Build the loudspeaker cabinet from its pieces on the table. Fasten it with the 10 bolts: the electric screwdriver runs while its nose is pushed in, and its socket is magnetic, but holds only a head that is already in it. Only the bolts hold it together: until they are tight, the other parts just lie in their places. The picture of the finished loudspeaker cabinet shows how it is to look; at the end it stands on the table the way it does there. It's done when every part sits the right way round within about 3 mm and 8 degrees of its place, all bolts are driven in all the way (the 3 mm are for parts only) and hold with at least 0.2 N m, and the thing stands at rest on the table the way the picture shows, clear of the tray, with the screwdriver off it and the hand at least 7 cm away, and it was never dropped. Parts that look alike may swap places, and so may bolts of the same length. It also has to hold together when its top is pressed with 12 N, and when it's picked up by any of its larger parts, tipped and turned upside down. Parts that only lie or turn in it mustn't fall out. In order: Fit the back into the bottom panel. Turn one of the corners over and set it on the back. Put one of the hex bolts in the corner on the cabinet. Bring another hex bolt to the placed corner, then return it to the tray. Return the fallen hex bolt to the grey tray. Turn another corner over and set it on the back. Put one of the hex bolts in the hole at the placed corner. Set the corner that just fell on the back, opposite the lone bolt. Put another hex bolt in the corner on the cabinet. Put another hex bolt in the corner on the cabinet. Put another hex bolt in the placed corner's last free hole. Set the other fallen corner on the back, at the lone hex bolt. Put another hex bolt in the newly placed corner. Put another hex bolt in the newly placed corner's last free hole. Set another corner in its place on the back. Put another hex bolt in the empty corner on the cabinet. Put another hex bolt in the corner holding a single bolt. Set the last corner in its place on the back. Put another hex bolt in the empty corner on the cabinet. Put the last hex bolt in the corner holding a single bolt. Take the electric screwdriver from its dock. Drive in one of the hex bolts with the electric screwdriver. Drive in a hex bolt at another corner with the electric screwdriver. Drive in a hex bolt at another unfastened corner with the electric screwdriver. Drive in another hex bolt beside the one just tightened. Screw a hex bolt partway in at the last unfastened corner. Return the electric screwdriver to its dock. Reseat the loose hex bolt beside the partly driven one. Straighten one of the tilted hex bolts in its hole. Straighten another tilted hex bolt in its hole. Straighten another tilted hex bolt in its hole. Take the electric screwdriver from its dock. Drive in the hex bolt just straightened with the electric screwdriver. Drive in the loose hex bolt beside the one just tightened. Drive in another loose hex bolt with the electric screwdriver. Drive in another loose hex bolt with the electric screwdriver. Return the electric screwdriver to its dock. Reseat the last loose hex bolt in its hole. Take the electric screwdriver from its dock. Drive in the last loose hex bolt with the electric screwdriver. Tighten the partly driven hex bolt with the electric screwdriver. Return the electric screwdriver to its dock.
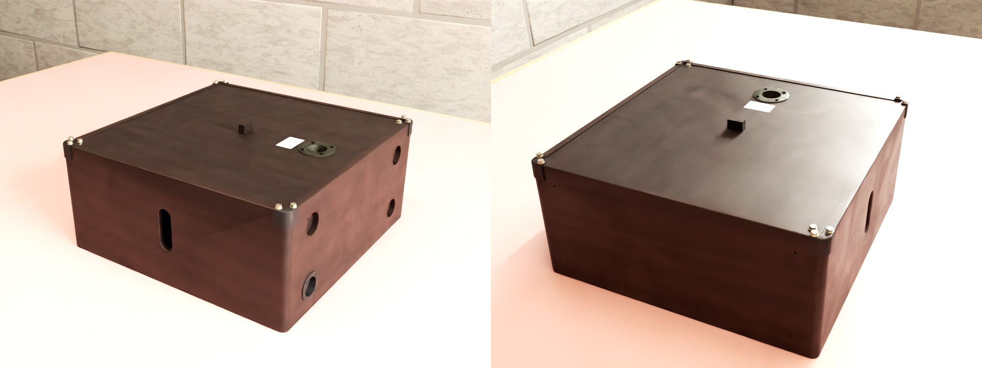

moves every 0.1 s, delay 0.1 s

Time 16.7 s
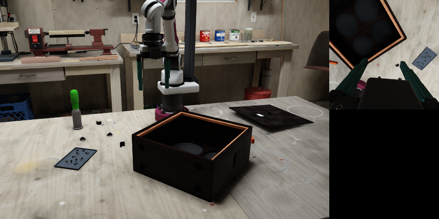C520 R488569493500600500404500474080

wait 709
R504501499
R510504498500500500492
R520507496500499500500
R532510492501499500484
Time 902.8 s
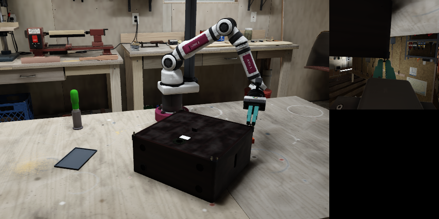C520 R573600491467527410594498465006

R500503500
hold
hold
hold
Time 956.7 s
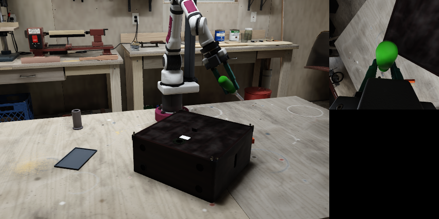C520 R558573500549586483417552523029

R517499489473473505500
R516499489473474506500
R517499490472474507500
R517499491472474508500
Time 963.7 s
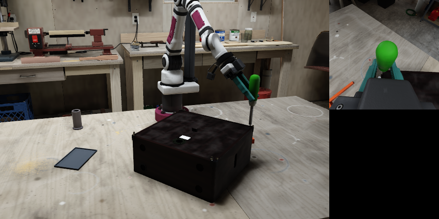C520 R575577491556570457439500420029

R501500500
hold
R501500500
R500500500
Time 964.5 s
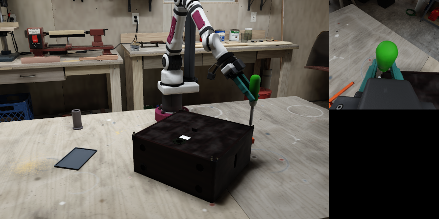C520 R575578491556570457439500420029

R500503500
hold
hold
R500503500
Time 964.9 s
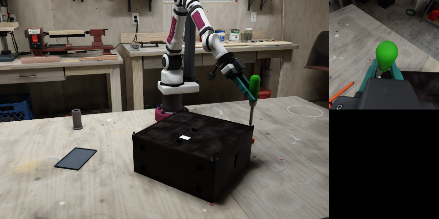C520 R575578491556570457439500421029

hold
hold
hold
hold
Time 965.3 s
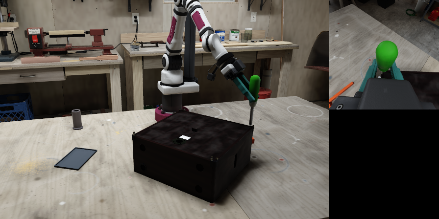C520 R575578491556570457439500421029

hold
hold
hold
R501502500
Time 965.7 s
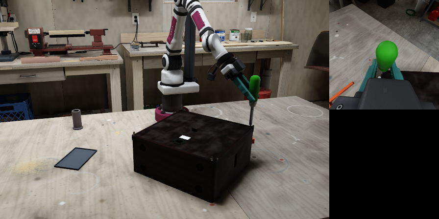C520 R575578491556570457439500420029

hold
R501503501
hold
R500503500
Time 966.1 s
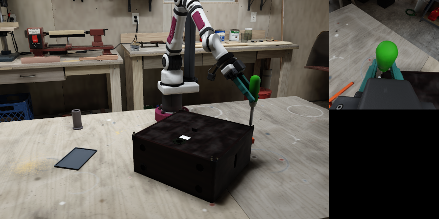C520 R575578491556570456439499421029

hold
hold
hold
hold
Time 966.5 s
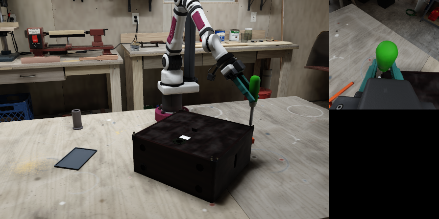C520 R575578491556570457439500420029

R500503500
hold
hold
R500503501
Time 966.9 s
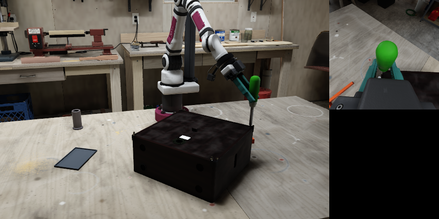C520 R575578491556570457439500420029

hold
hold
hold
hold
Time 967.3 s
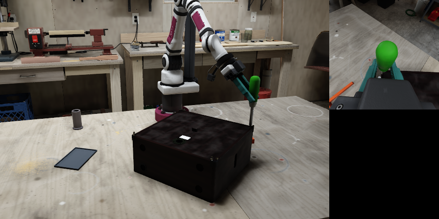C520 R575579491556570456439499421029

R500503501
hold
R500503500
hold
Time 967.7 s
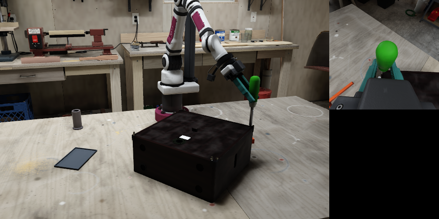C520 R575579491556570456439499421029

R500504500
hold
hold
hold
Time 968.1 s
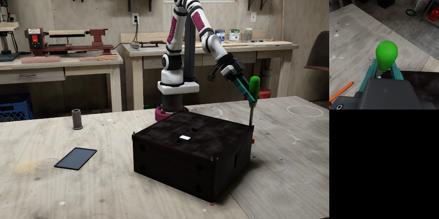C520 R575579491556570457439500420029

hold
R500504501
hold
hold
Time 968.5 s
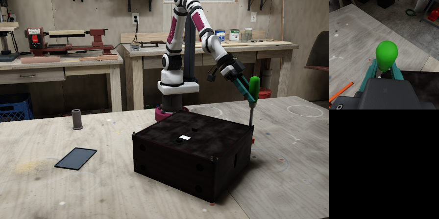C520 R575579491556570456439499421029

hold
hold
hold
hold
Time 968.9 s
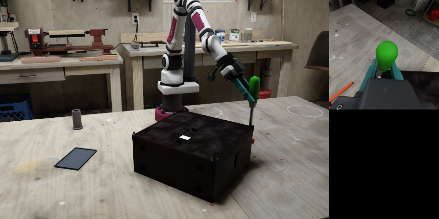C520 R575579491556570456439499421029

hold
hold
hold
hold
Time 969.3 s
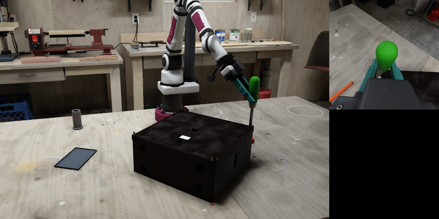C520 R575579491556570456439499421029

hold
hold
hold
hold
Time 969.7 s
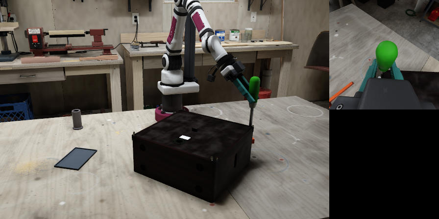C520 R575579491556570456439499421029

hold
hold
hold
hold
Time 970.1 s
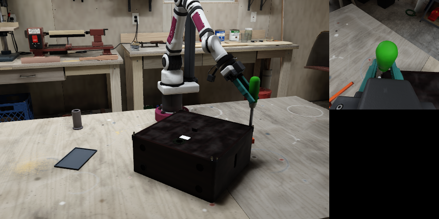C520 R575579491556570456439499421029

hold
hold
hold
hold
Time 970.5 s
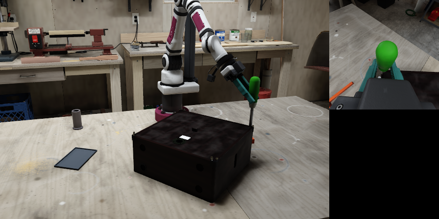C520 R575579491556570456439499421029

hold
hold
hold
hold
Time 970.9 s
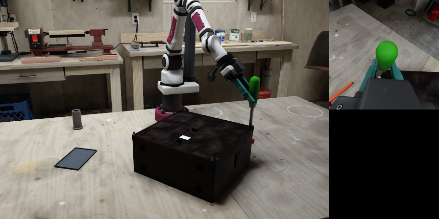C520 R575579491556570456439499421029

hold
hold
hold
hold
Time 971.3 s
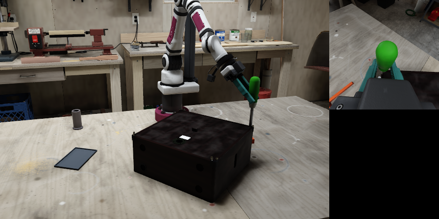C520 R575579491556570456439499421029

hold
hold
hold
hold
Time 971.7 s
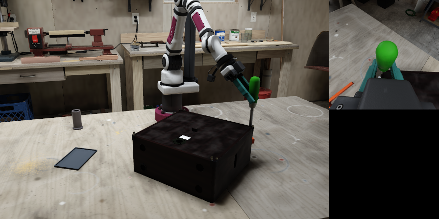C520 R575579491556570456439499421029

hold
hold
hold
hold
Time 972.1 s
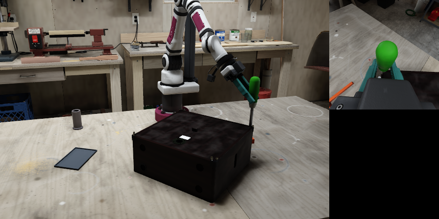C520 R575579491556570456439499421029

hold
hold
hold
hold
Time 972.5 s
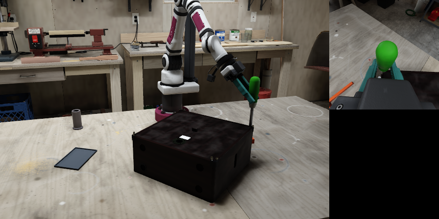C520 R575579491556570456439499421029

hold
hold
hold
hold
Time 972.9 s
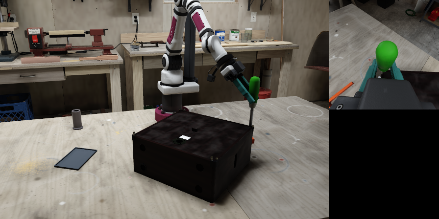C520 R575579491556570456439499421029

hold
hold
hold
hold
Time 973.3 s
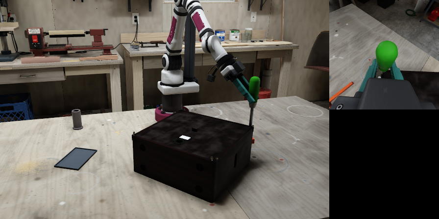C520 R575579491556570456439499421029

hold
hold
hold
hold
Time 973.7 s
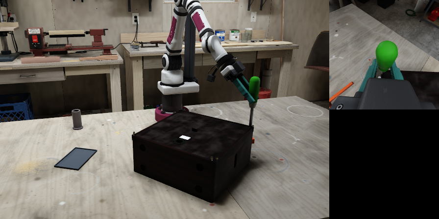C520 R575579491556570456439499421029

hold
hold
hold
hold
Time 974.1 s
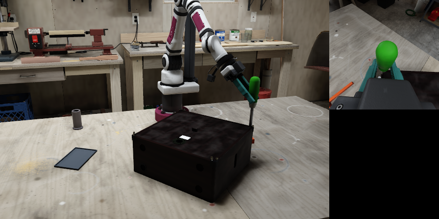C520 R575579491556570456439499421029

hold
hold
hold
hold
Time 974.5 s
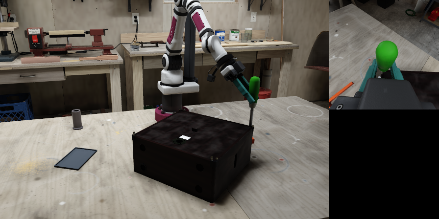C520 R575579491556570456439499421029

hold
hold
hold
hold
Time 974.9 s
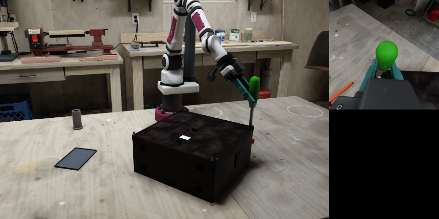C520 R575579491556570456439499421029

hold
hold
hold
hold
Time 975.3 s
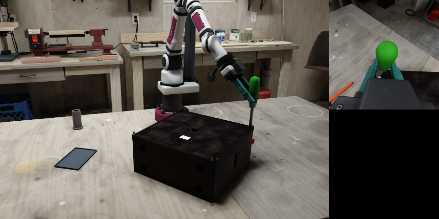C520 R575579491556570456439499421029

hold
hold
hold
hold
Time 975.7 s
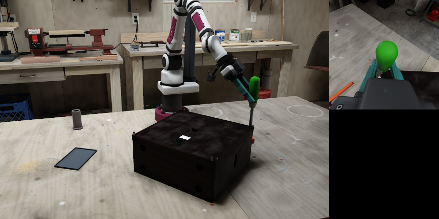C520 R575579491556570456439499421029

hold
hold
hold
hold
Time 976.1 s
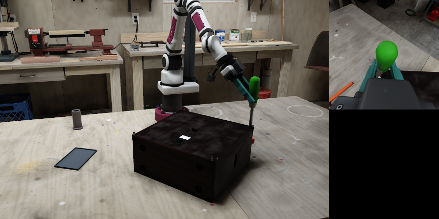C520 R575579491556570456439499421029

hold
hold
hold
hold
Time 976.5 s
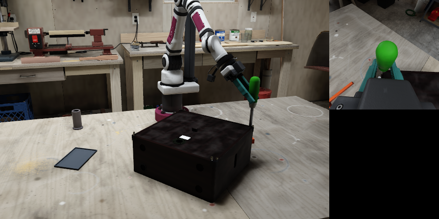C520 R575579491556570456439499421029

hold
hold
hold
hold
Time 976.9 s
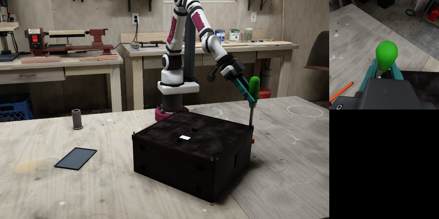C520 R575579491556570456439499421029

hold
hold
hold
hold
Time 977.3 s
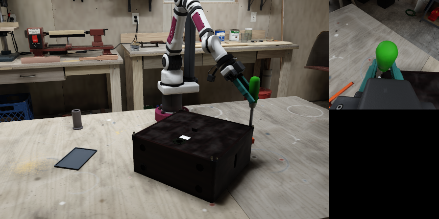C520 R575579491556570456439499421029

hold
hold
hold
hold
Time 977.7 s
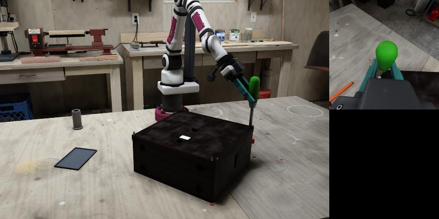C520 R575579491556570456439499421029

hold
hold
hold
hold
